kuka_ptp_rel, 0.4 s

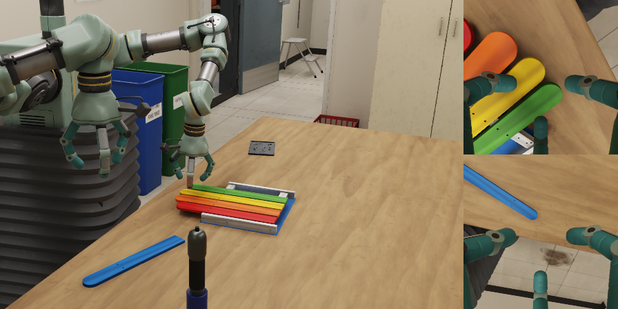R joints 144 81 -121 119 -122 135 -75, 330 -430 1049, 0 1 -100, -45 -89 -1, 64, tips 0 -39 142, 35 20 142, -35 20 142. L joints 106 17 -130 119 -105 63 -121, 375 88 813, -7 3 -100, -94 33 8, 60, tips 0 38 139, 33 -19 140, -33 -19 139. Torso joints 318. Base. Camera 744 -1327 1421, -16 93 -34, 98 18 2

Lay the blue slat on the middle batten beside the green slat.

R: PTP_REL {A1 -0.01, A2 -0.04, A3 0.03, A4 0.04, A5 0.04, A6 -0.02, A7 0.09}
R: GRIP(63.9)
L: PTP_REL {A1 0.00, A2 0.05, A3 -0.02, A4 0.03, A5 -0.02, A6 -0.02, A7 -0.01}
L: GRIP(60.2)
SET_base({forward -5.0, left -104.3, turn_left -3.88})
